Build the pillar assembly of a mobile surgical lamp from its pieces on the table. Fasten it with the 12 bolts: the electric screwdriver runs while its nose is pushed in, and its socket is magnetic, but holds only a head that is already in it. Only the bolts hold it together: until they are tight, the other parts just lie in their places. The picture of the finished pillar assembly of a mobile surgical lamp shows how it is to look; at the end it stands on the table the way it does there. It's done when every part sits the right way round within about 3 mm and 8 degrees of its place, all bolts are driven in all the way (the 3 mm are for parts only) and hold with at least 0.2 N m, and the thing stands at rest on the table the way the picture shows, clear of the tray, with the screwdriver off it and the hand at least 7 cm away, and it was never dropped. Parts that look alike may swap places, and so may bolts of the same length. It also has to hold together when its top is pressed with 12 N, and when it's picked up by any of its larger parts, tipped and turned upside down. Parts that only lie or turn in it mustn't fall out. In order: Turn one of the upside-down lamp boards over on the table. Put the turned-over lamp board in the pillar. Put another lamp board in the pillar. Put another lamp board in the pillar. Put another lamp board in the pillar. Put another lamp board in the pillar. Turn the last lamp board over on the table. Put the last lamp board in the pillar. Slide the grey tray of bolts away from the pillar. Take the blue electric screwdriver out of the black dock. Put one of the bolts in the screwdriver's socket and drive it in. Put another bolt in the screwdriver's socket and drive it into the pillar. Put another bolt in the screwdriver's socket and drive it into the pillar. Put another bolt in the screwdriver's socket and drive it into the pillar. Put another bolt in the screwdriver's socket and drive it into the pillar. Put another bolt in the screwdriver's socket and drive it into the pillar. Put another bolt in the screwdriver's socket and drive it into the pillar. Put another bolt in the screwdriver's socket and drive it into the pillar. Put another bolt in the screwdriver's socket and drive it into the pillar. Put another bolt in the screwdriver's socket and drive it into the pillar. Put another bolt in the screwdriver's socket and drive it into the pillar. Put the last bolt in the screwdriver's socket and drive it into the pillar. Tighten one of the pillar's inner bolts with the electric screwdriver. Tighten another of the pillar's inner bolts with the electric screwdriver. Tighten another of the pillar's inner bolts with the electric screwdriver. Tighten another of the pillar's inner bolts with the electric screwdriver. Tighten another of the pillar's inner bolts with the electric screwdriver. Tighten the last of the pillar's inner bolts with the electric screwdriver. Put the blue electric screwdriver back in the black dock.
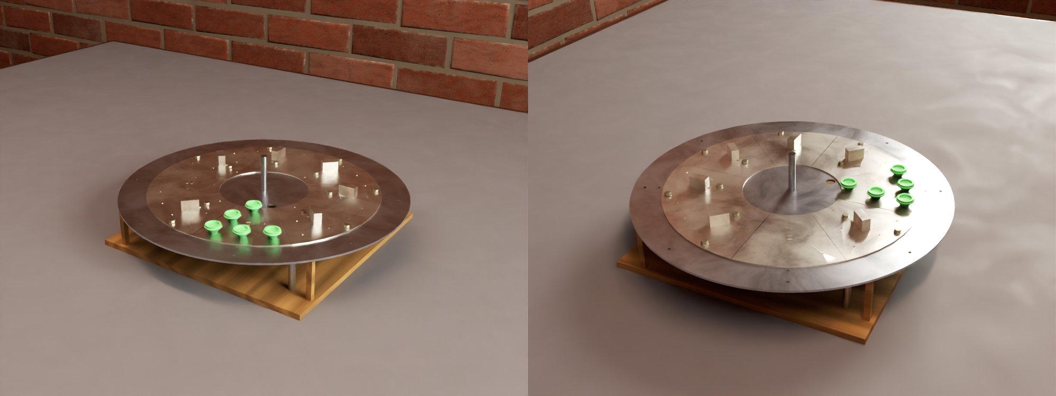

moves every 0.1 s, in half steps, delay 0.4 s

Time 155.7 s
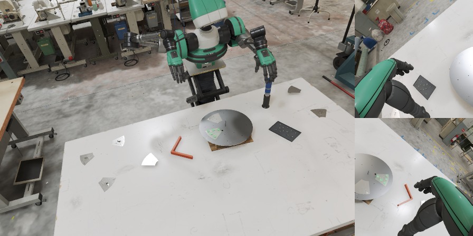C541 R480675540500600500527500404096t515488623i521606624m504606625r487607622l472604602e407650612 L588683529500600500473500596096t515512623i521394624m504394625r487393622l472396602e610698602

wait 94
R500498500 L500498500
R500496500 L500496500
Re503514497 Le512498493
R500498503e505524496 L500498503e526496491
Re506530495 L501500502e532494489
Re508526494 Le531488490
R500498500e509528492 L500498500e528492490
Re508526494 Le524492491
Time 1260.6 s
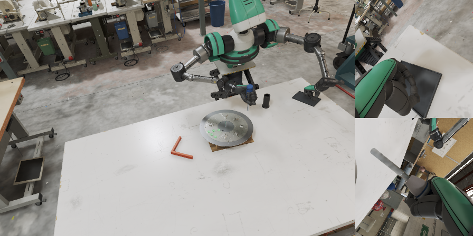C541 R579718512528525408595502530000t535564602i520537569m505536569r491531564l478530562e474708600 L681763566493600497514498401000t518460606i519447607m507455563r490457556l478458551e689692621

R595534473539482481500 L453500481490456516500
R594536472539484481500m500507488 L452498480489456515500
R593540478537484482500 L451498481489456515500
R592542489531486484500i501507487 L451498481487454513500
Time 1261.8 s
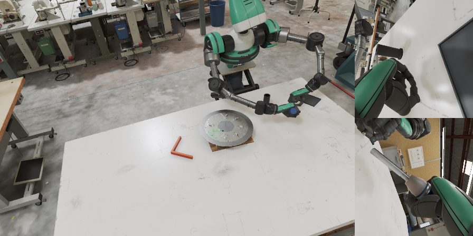C541 R640745506567558453575447541000t535564602i520537569m506536569r491532564l478530562e535727579 L650763552483590459590498457000t518460606i519448608m507455563r490457556l478458551e699697634

R507514521 L489512499496492501500t500496498
hold
R500500503m500507488r499510491 L498500501
hold
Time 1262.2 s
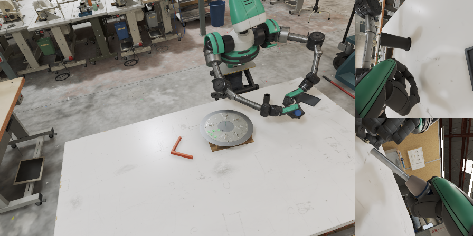C541 R648752512568559457573445539000t535564602i520537569m505536569r491532564l478530562e542731582 L643764548489585449598500479000t518460606i519448608m507455563r490457556l478458551e702698639

hold
hold
hold
L500504500
L500506500
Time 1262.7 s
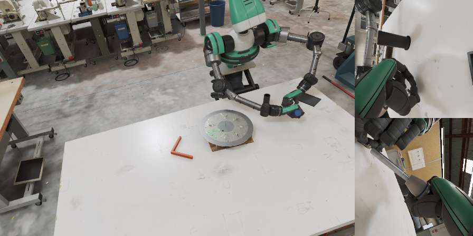C541 R648753513568559457573445539000t535564602i520537569m505536569r491531564l478530562e542732583 L642765548490585448598500481000t518460606i519448608m507455563r490457556l478458551e702698639

L500506503
Rm501507488
L500502503
Rl501510487
hold
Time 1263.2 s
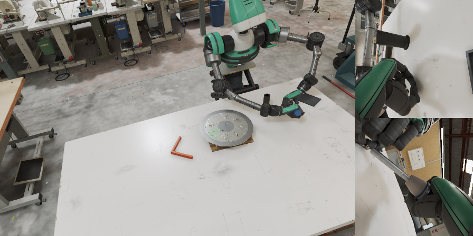C541 R648753513568559457573445539000t535564602i520537569m505536569r491531564l478530562e542732583 L642766548490585448598500481000t518460606i519448608m507455563r490457556l478458551e702699639

hold
hold
Rm500507488l500509487 Li501506495
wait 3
Rr499511492
Rm499507488
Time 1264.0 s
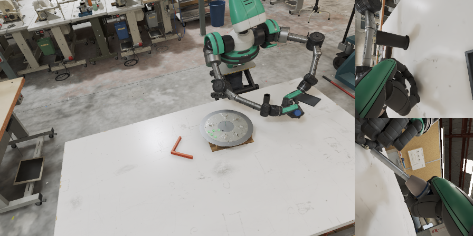C541 R648753513568559457573445539000t535564602i520537569m506536569r491531564l479530562e542732583 L642766548490585448598500481000t518460606i519448607m507455563r490457556l478458551e702699639

hold
hold
hold
hold
hold
hold
Rr499510491l500509487 Lt500497499
Rm500507488
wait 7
R498498501
R500502503i501507488
R501504504m501507488
R501502504
R499500506
hold
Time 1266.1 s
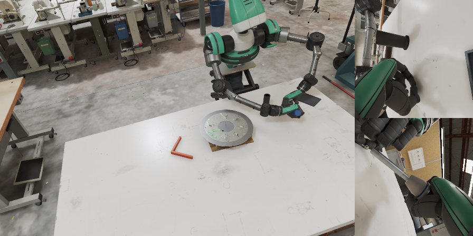C541 R648753513568559457573445539000t535564602i520537569m505536569r491532564l478530562e542732583 L642766548490585448598500481000t518460606i519448607m507455563r490457556l478458551e702699639

R501500504
R501500504m500507488r498510492
R501502504
R502502506
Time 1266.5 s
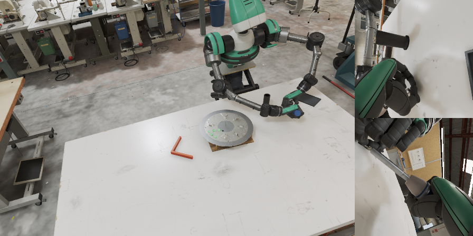C541 R648754514568559457573445539000t535564602i520537569m506536569r491532564l478530562e541733584 L642766548490585448598500481000t518460606i519448607m507455563r490457556l478458551e702699639

R504504507e496500501
R502504509
R502504509
R503504510m500507488
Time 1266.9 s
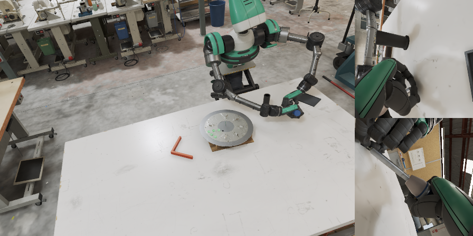C541 R648755515568559457573445539000t535564602i520537569m506536569r491532564l478530562e541733584 L642766548490585448598500481000t518461606i519448607m507455563r490457556l478458551e702699639

R505504509i501506487 Lt500498500i501504498
R506504508r499510491 Li501503498m500500502r500501502l501501501
Lm500501503l501501502
R501502507 Lt500497499r500501502
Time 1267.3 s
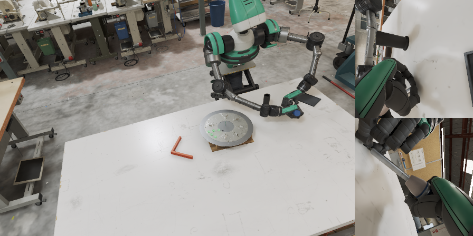C541 R649756516568559457573445539000t535564602i520537569m506536569r491532564l478530562e541733584 L642766549490585448598500480000t518461606i519448607m507455563r490457556l478458551e702699639

R499500506
R500498500 Lt500496498i500501500
R500496497m499507488 Li500502500
R498492494 Lt500495498m500500499r500499499
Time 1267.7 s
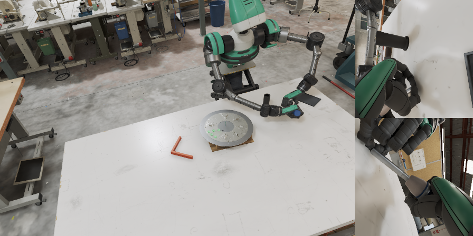C541 R649756516568560458573445540000t535564602i520537569m506536569r491531564l478530562e541733584 L642766549490585448598500480000t518461606i520449606m507456565r490458558l479459553e702699639

R496490493 Li500503499m500499498l500500499
R496492493 L499500498r500499498
R497494497500502500500 Lt501495497i501504498m500499498l500499498
hold
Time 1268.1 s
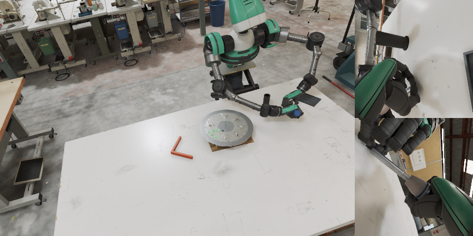C541 R649756516568559457573445540000t535564602i520537569m505536569r491531564l478530562e541733584 L642766549490585448598500481000t518461606i520449606m507456566r490458558l479459553e702699639

R500496500m500507488r499510492
hold
hold
hold
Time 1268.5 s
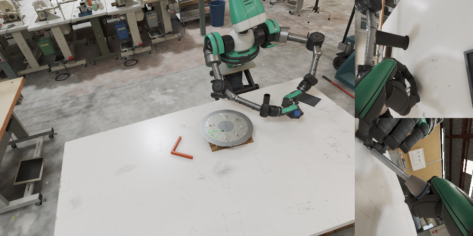C541 R648755515568559456573445540000t535564602i520537569m505536569r491531564l478530562e541733584 L642766548489585448598500480000t518460605i520449606m507455563r490457557l478458551e702699639

R500496500
R500494497
R499492496m501507489
R498494494 L500502500t500495498
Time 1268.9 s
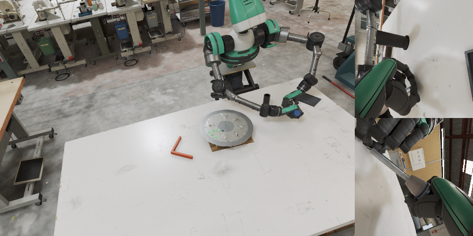C541 R648755515568559456573445540000t535564602i520537569m505536569r491532564l478530562e541733584 L642766548490585448598500481000t518460605i520450606m507455563r490457556l478458551e702699639

R498496494
hold
hold
Rm500507488 Li500504498
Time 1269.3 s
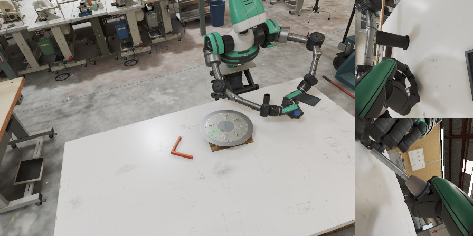C541 R648754514568559456573445540000t535564602i520537569m505536569r491532564l478530562e541733583 L642766548489585448598500481000t518460605i520450606m507455563r490457556l478458551e702699639

hold
hold
L500502500
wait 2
Rm499507488
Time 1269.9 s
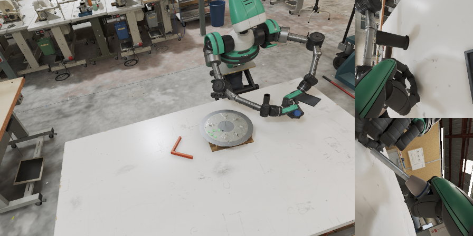C541 R648754513568559456573445539000t535564602i520537569m506536569r491532564l478530562e541732583 L642766548489585448598500480000t518459605i520449606m507455563r490457556l478458551e702699639

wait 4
Rm500507488
Lt500497498i500502499m500501502r500500501l500501501
Lt500502500i499496501m499501506r500500504l501503503
Lt500506501i499492501m500503508r500502509l501502507
Li499491502m500500508r500502507l500501505
Rr500510491 Lt500505501i499492502m500500505
Lt500504501i498494502r500500502l500500502
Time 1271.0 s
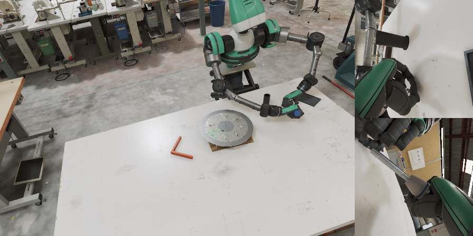C541 R648754513568559456573445539000t535564602i520537569m505536569r491532564l478530562e541732583 L642766548489585448598500480000t518459606i520449606m507455563r490457557l478458551e702699639

Li498495502m500500502
Li499496502m500500501r500500501
Rr499510492 Ll500500501
R499496498 L498502501t501500500i500500501
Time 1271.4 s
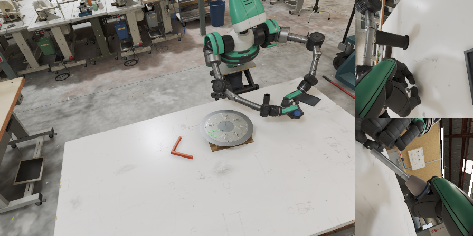C541 R648754513568559456573445539000t535564602i520537569m505536569r491532564l478530562e541732583 L642766548489585448598500480001t517465606i519441607m506457573r490459565l478461557e702699639

R494486484i500507487 Lt501497499i501503499m500500498r500500498l500500499
R487472469498500501500 Lt501494498i501505498m500500497r500500497l501500497
R463458471495504504500r498510491 Li501505498m500500497
R435448481489506506500m501507488e429488486 L501498502m500500497r500500497l501499497
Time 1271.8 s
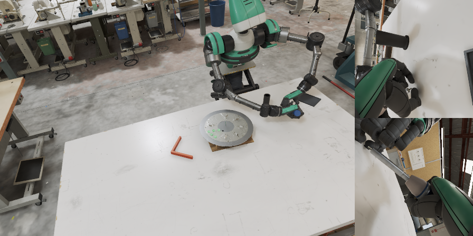C541 R648754513568559456573445539000t535564602i520537569m505536569r491532564l478530562e541732583 L642766548489585448598500480003t517466606i518440607m507457574r490459566l479461559e702699639

R416444489485508507500 L501482502t500499500i500501500m500500497r500500497
R408442496484508508500e398484496 L503460503500496500500t499505502i499495503m500500502r500500502l500501502
R408448501482508510500 L513442510504480507500m500500505r499499503
R407452504481508511500i501506487m500507488 L530432517507462512500i499497502r499499503e525462549
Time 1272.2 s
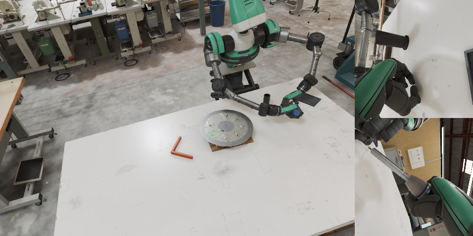C541 R640746507565558452576448540000t535564602i519537569m505536569r491531564l478530562e535729581 L642766548489585448598500480000t518461604i519445605m507457571r491459563l479460556e702699639

R406458512479510512500e398474517 L542428522511448517500r500500502l500500502
R404462522476512512500 L546424524512440518500
R402468529475512513500e393464537 L549426524514438520500r500501501
R401464530473512515500 L550426523512436521500i500500499
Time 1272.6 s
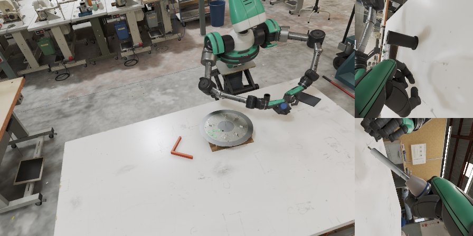C541 R620735506558555440581459541000t535564602i520537569m506536569r491531564l478530562e514726581 L646756550493586450600505495002t517465606i518440608m507457574r490459564l479461558e705694645

R402466532473514515500 L552428525511436522500
R405470532472514513500 L551426528506436523500
R404472528472514513500 L551426528504436523500
R401470528473514515500 L553428526501436523500
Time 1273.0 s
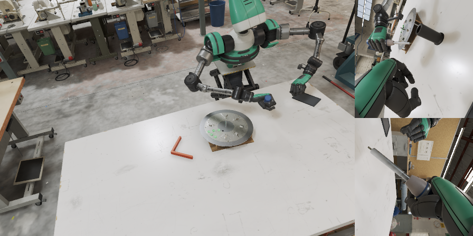C541 R601729511549548427587473540000t535564602i520537569m506536569r491531564l478530562e496721586 L655742555501590456592516535002t517466606i518440608m507457574r490460566l479461559e709688656

R401472528473514515500i501506487 L553428526499436524500
R405472527473512515500m499507488 L551430528498438523500
R427478519481510511500 L539448522496452517500
R452486511488508507500 L526466515496470511500
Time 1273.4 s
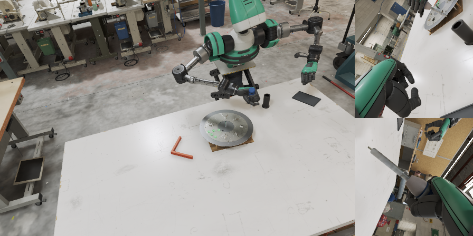C541 R577721518535533412594491534000t535564602i520537569m506536569r491531564l478530562e473707603 L668724561506592461558529576002t517466606i518440608m507457574r490460566l479461559e711686676

R465492505491506505500 L519478507498478507500
R470492504491504505500r499510492 L516480507499480506500
R470492507491504505500e490482526 L515478509498480507500
R468490508494504505500m500507488e490494529 L516476510498480507500e499502508
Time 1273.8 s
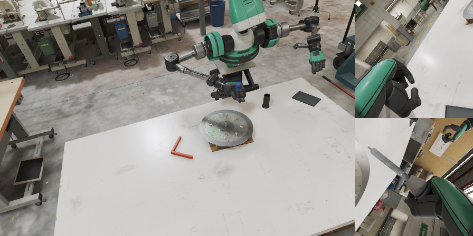C541 R562716522526521406596503527000t535564602i520537569m505536569r491531564l478530562e464693615 L677713566507592461524537590002t517466606i518440608m507457574r490460566l479461559e710689685

R468494508495504504500e490506532 L515482509498482507500
R470486507493502504500e490512532 L512472508495484504500e498484510
R472512510498500504500e492526528 L512492511499484506500
R473490505493500501500 L511474507497484505500e498480507
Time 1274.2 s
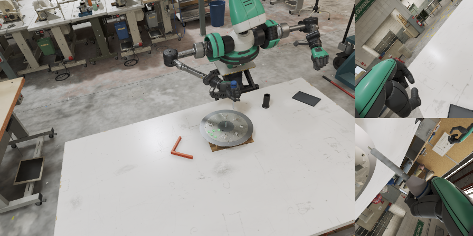C541 R555716524522517404597508524000t535564602i520537569m505536569r491532564l478530562e462689621 L680710568508592461508538592002t517466606i518440608m507457574r490460566l479461559e710691686

R472512507498500501500 L511494507499484506500
R471490503493500501500e494520531 L512478505498486504500e498484504
R474510506e496520527 L512492508499484506500
R476504502496502501500 L514470507495480507500
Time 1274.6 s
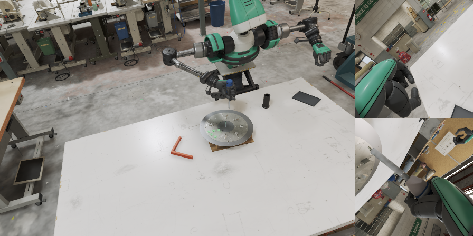C541 R549715525519512403597511521000t535564602i520537569m505536569r491532564l478530562e460690626 L683705569509591460497541591002t517466606i518440608m507457574r490460566l479461559e710691687

R480534504 L515486511499480508500
R487518497i502506487 L511484504498486504500
L506494501
Rm501507488
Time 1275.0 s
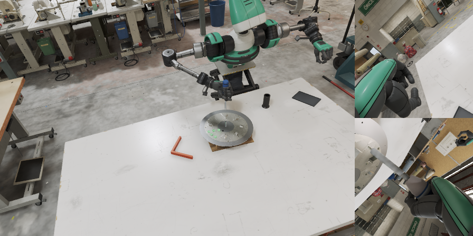C541 R544715526519509402597512520000t535564602i520537569m505536569r491532564l478530562e459695632 L685700570511591459484542589002t517466606i518440608m507457574r490460566l479461559e710689688

hold
Ri501506487
hold
hold
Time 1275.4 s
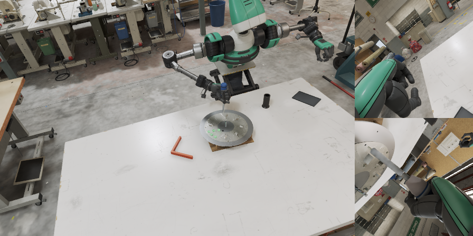C541 R542719526518508402597513519000t535564602i520537569m506536569r491532564l478530562e459699634 L687698571511591459475542587002t517466606i518440608m507457574r490460566l479461559e710689687

Rm500507488
Rr499510491
hold
Rm499507488
hold
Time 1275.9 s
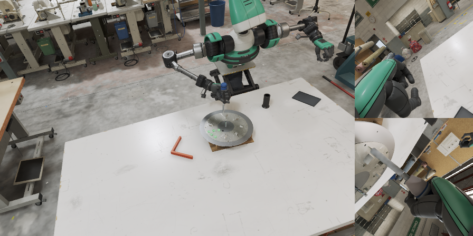C541 R542719526518508402597513519000t535564602i520537569m506536569r491532564l479530562e459699634 L687698571511591459476542587002t517466606i518440608m507457574r490460566l479461559e710689687

Ri500506487
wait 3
R500502500
R502504499
R502506499
R502506499
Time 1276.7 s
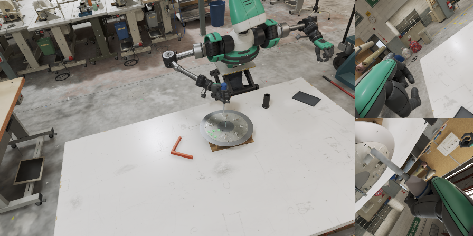C541 R542719526518508402597513519000t535564602i520537569m505536569r491531564l478530562e459699634 L687698571511591459476542587002t517466606i518440608m507457574r490460566l479461559e710689687

hold
R497500500i501506487m500507488
R497500500
R499500498
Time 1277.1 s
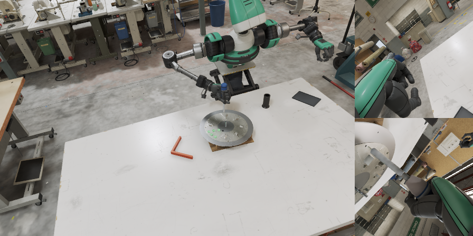C541 R543720526518508402597513519000t535564602i520537569m505536569r491531564l478530562e459700634 L687698571511591459476542587002t517466606i518440608m507457574r490460566l479461559e710689687

hold
R502500499
hold
R500502503
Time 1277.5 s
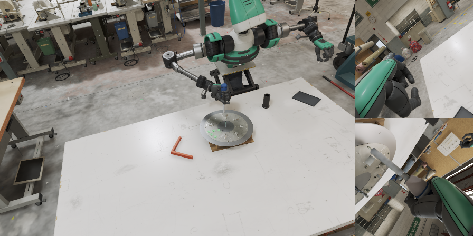C541 R542720526518508402597513519000t535564602i520537569m505536569r491531564l478530562e459700634 L687698571511591459476542587002t517466606i518440608m507457574r490460566l479461559e710689687

hold
R498502501
Rm501506488
Rr499510492
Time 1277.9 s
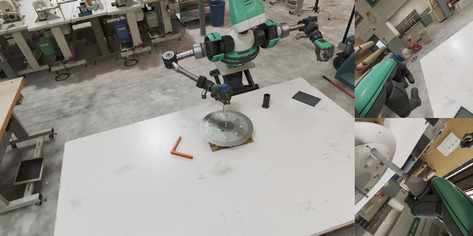C541 R543720525518508402597513519000t535564602i520537569m505536569r491531564l478530562e460700633 L687698571511591459476542587002t517466606i518440608m507457574r490460566l479461559e710689687

hold
hold
hold
hold
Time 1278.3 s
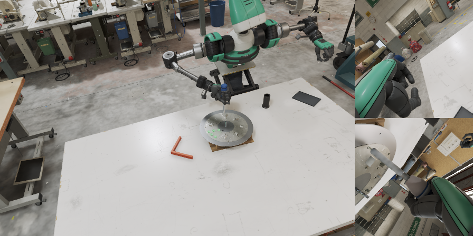C541 R543720526518509402597513519000t535564602i520537569m506536569r491531564l478530562e460700633 L687698571511591459476542587002t517466606i518440608m507457574r490460566l479461559e710689687

Rm500507488
R500498500
R500492500
R501488502
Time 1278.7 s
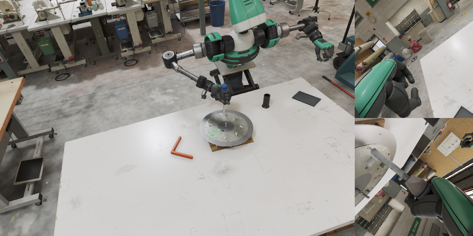C541 R543721526518509402597513519000t535564602i520537569m506536569r491532564l478530562e459700633 L687698571511591459476542587002t517466606i518440608m507457574r490460566l479461559e710689687

R501488502
R500490503
Rm499506488
hold
hold
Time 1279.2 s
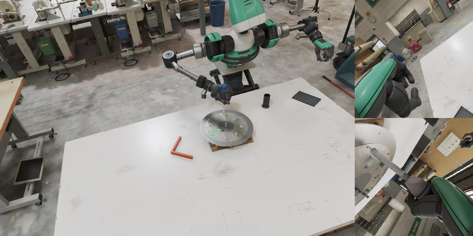C541 R543720526518509402597513519000t535564602i520537569m506536569r491532564l478530562e459699633 L687698571511591459476542587002t517466606i518440608m507457574r490460566l479461559e710689687

Rl501509487
hold
Ri502506487
hold
Rr498510491l500509487
